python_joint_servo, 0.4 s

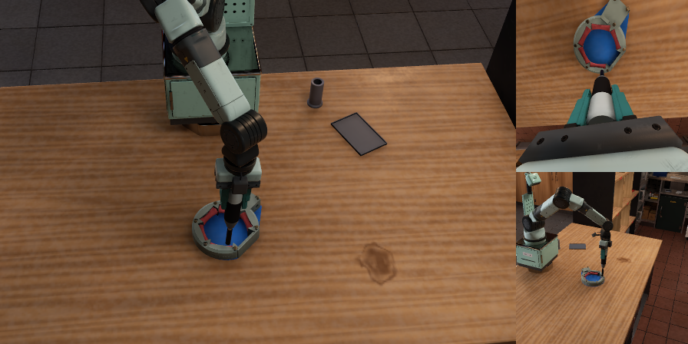R joints 21 46 41 97 -42 54 38, 510 14 212, 0 -8 -100, -1 100 -8, 36. Camera 1486 -98 1429, -65 11 -75, 12 99 4
arm.servo_j([0.368, 0.807, 0.719, 1.688, -0.731, 0.944, 0.657])
arm.gripper.move(0.036)

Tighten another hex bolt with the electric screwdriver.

arm.servo_j([0.411, 0.839, 0.754, 1.671, -0.699, 0.916, 0.611])
arm.gripper.move(0.026)
